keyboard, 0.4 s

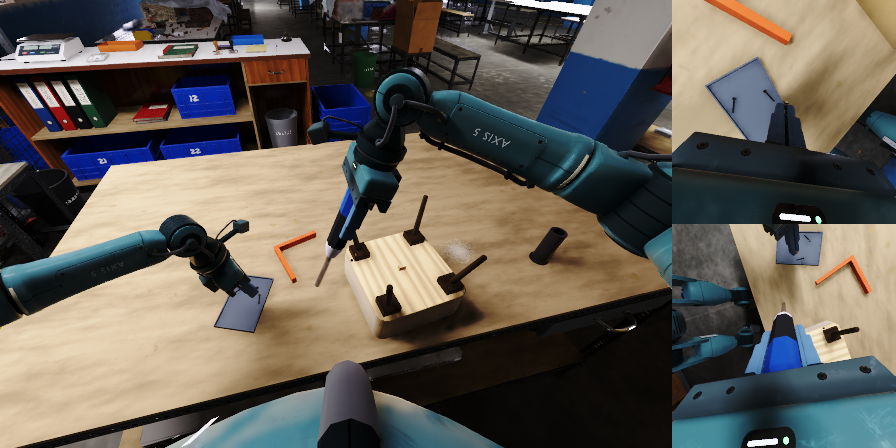R 16 315 335, -31 95 -7, -15 3 99, 31. L -191 536 355, 34 94 9, 63 -16 -76, 2. Base. Head 2 43. Camera 611, 0 68 73, 100 0 0

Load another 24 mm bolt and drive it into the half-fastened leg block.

R> a10 f3 w1 k1 j2 x31 L> d71 r23 s24 i16 e15 l24 z2
